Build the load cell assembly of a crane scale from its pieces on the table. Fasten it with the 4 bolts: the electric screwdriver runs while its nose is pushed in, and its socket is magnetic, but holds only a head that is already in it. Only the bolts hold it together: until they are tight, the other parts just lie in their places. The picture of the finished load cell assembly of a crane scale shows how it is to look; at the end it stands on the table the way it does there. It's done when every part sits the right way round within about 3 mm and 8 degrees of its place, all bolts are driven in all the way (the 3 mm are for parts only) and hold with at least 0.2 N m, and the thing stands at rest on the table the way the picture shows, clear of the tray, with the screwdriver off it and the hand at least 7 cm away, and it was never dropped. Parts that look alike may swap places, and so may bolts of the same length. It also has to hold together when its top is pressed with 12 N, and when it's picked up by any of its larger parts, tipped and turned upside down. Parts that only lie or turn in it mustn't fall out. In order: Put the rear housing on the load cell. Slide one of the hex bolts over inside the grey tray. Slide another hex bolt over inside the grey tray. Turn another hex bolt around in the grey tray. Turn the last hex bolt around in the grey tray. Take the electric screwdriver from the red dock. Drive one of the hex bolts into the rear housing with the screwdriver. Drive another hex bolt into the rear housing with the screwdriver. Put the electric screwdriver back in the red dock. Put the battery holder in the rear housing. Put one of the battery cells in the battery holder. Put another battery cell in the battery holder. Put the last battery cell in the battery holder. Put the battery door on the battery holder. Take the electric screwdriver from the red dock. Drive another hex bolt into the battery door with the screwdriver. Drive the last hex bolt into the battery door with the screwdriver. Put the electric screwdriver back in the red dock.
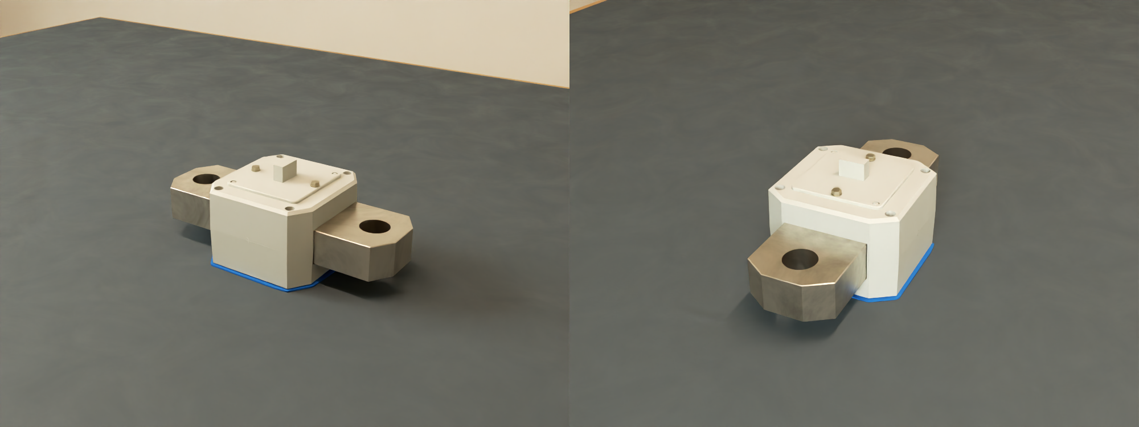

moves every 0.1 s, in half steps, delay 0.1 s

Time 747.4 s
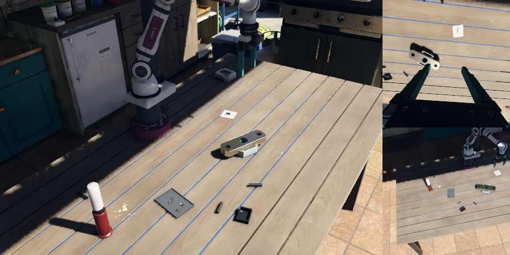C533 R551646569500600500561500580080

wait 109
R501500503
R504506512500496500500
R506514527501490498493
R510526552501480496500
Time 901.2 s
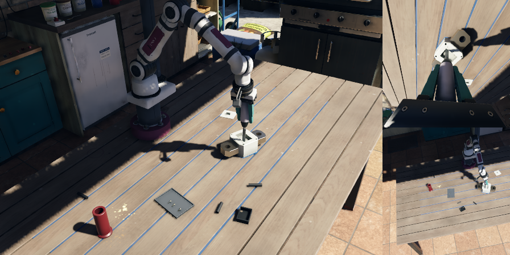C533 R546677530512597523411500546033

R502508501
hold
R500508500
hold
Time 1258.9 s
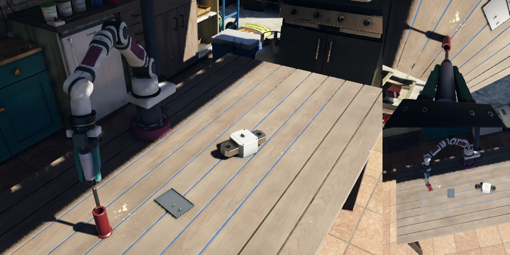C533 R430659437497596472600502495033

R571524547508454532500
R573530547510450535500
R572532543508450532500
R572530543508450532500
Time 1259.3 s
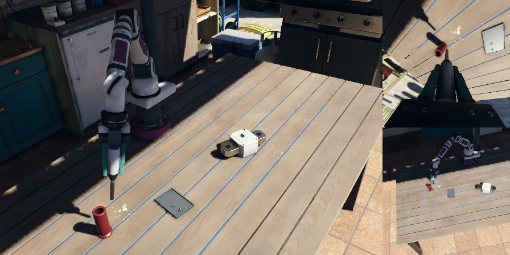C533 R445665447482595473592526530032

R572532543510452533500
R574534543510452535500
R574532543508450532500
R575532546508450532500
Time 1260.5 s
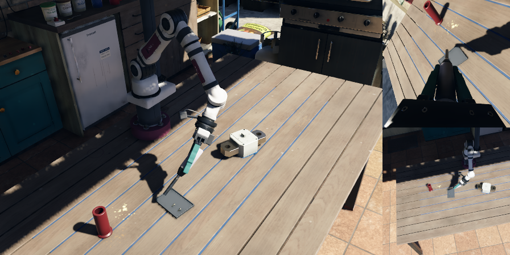C533 R494689475456574449481548586032

R537520521505476516500
R523512514503484509500
R510508508503492505500
R503504503
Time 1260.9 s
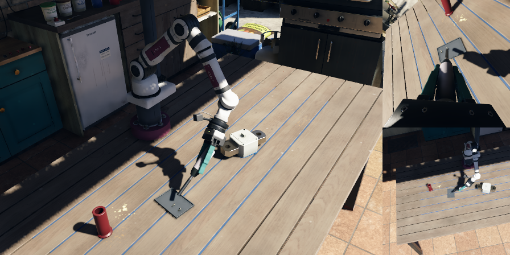C533 R501694479457570444462542582032

R502500501500500500500
R500498500
hold
hold
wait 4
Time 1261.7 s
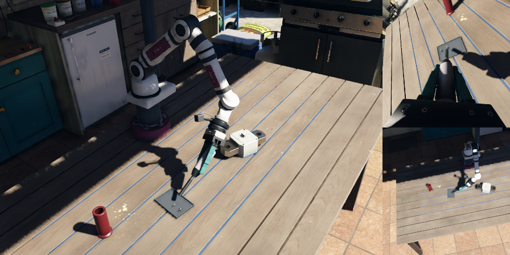C533 R501694479456570444461542582032

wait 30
R499504497
R494514494
R490522492
R492522493
R496516494
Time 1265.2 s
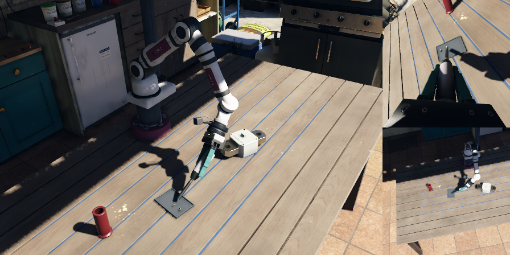C533 R499698478456570444461542582032

R499510497499500502500
hold
hold
hold
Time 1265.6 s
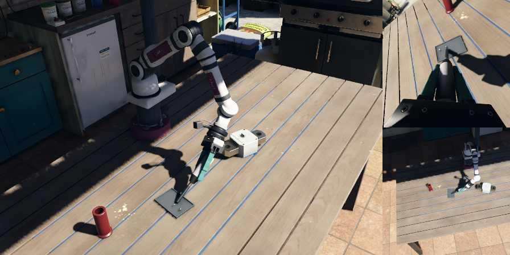C533 R499699477455569443461542582032

hold
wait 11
R500502500504496499500
R500500500512490508500
R500500500518486515500
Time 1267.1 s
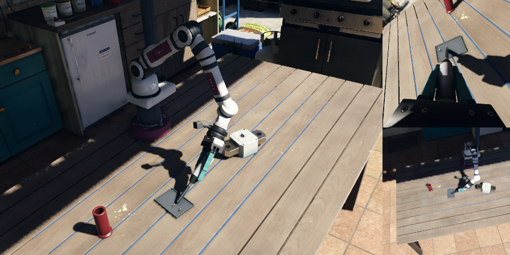C533 R499699477455569444456538582032

R499500502520484515500
R501500504518484515500
R501502503518484515500
R500502500516486514500
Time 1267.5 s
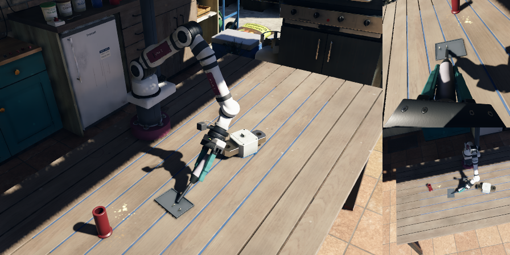C533 R499700478452571448443520580032

R500502500511492506500
hold
hold
hold
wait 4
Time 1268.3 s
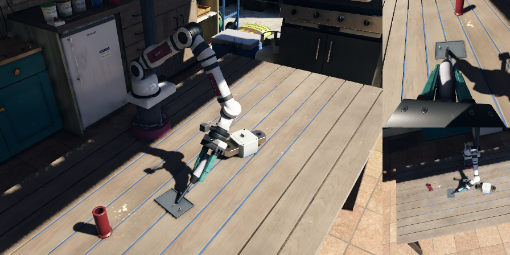C533 R499700478452571449440515578032

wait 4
R500502500503500499500
R500500500507494504500
R500500500515488511500
R498500499518484515500
R497500501520482515500
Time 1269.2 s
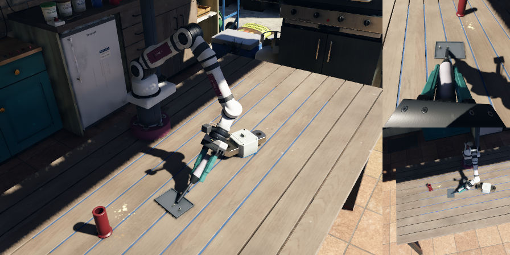C533 R499700478450572451433504574032

R499500504520484515500
R499500504520484515500
R499500502515488511500
hold
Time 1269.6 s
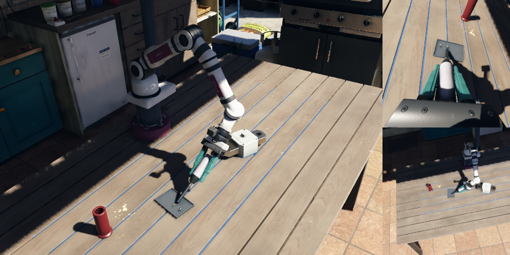C533 R498699478447572455426486566032

hold
hold
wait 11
R500500500507496504500
R497498501513488511500
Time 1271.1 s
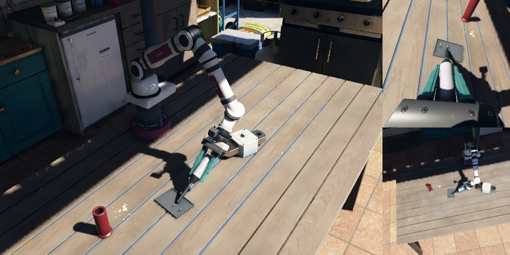C533 R498699478446571456425483564032

R497498501518484515500
R498498499520484517500
R500500500520484517500
R499500502518484516500
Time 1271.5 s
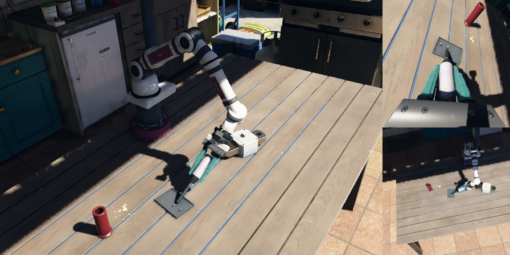C533 R498699478442570459422465552032

R499500502513488511500
R500500500507494504500
hold
hold
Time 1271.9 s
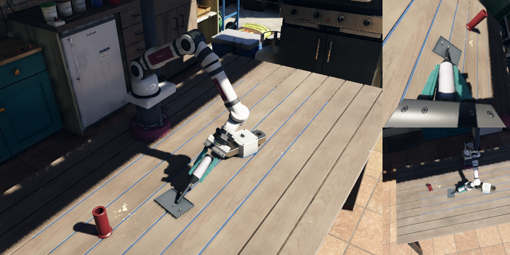C533 R498699478440569460421458545032

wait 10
R498498499505496504500
R498498499511490510500
R500498500513488511500
R502500501511490510500
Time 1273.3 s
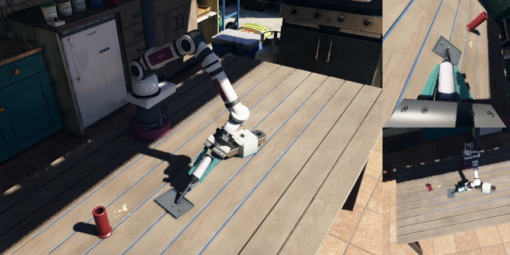C533 R497699478439569461421452539032

R500500500508494507500
hold
hold
hold
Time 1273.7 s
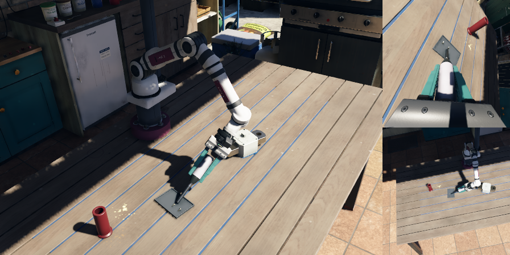C533 R497699478437568462422447533032

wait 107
R499496502
R497494501
R496494499
R497494497
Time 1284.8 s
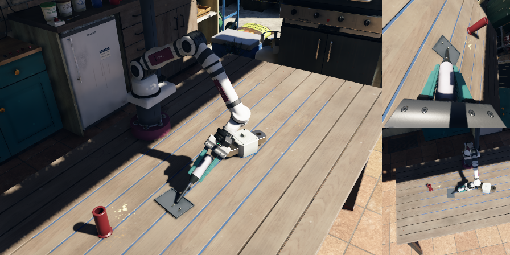C533 R497698478438568462422447533032

R497496497
R497498497
hold
hold
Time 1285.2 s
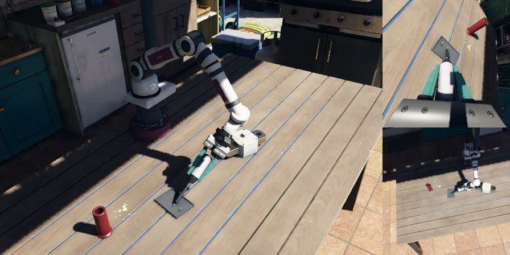C533 R496698478438568462422447533032

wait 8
R501500498
R499500497
R497500497
R496500494
R495500496
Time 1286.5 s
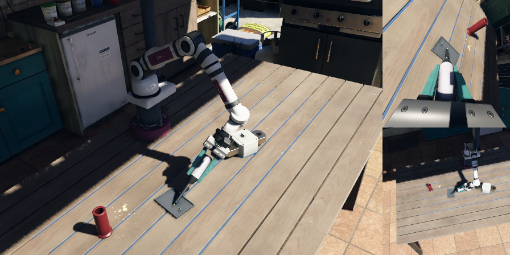C533 R496698477438568462422447533032

R496500499
R498502499
hold
R499502497
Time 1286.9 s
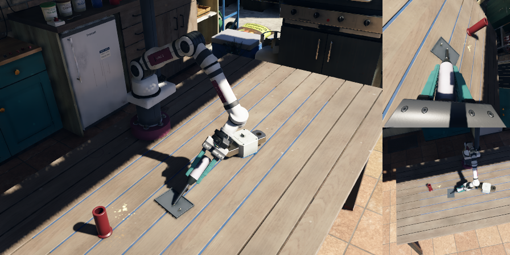C533 R495699477438568462422447533032

hold
R497502497
R494502494
R492502493
